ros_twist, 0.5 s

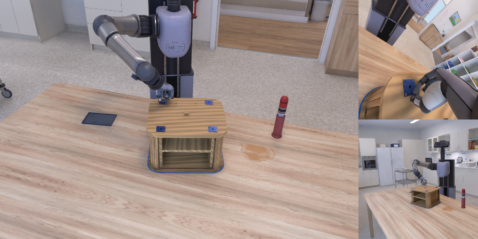R 454 -88 193, 0 0 -100, -56 83 0, 0, tips 15 35 90, 16 46 91, 6 36 58, -9 34 53. Base. Camera 1649 -189 912, -82 11 -56, 13 99 1

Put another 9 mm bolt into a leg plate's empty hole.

twist: {linear: {x: -0.005, y: -0.002, z: -0.010}, angular: {x: 0.00, y: 0.00, z: 0.00}}
gripper: {position: 0.001}
thumb: {thumb_x: 0.000, thumb_y: 0.000, thumb_z: 0.000}
index: {index_x: 0.000, index_y: 0.000, index_z: 0.000}
middle: {middle_x: 0.000, middle_y: 0.000, middle_z: 0.000}
ring: {ring_x: 0.000, ring_y: 0.000, ring_z: 0.000}
cmd_vel: {linear: {x: 0.000, y: 0.000}, angular: {z: 0.000}}
